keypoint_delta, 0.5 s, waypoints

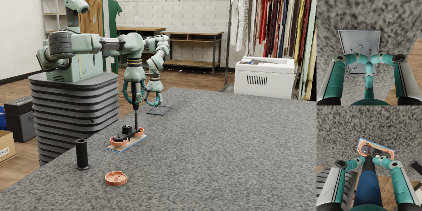R -96 376 1285, 1 100 0, -67 1 -74, 22, tips 0 -19 146, 15 9 146, -18 10 146. L -20 526 1687, 0 100 0, -98 0 -17, 6, tips 0 11 132, 10 -6 133, -9 -6 132. Base. Camera 555, 0 30 96, 100 0 0

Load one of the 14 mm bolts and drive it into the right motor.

R500512500490501489510500511t500523487i472485480m531479475 L500500500496500499505500501t500500500i500500500m500501500 B500500500
